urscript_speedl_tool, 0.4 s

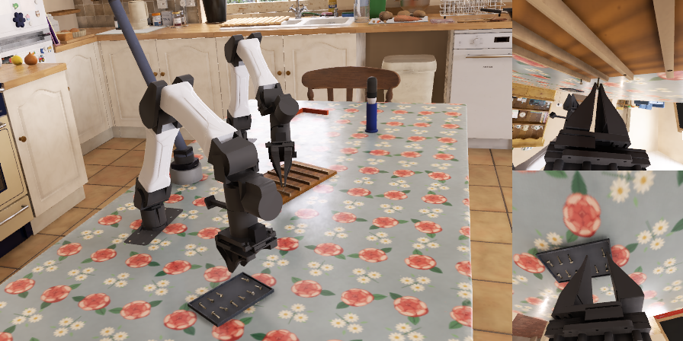R -85 586 922, 4 100 -4, 74 0 67, 30. L 33 589 1330, -2 70 -71, 100 1 -2, 6. Camera 1389, -3 38 92, 100 7 0

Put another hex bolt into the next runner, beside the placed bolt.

speedl(in_tool([0.004, 0.005, 0.010, 0.00, 0.01, -0.01]), a=5) # right
rq_move(154) # right
speedl(in_tool([0.000, 0.000, 0.000, 0.00, 0.00, 0.00]), a=5) # left
rq_move(244) # left
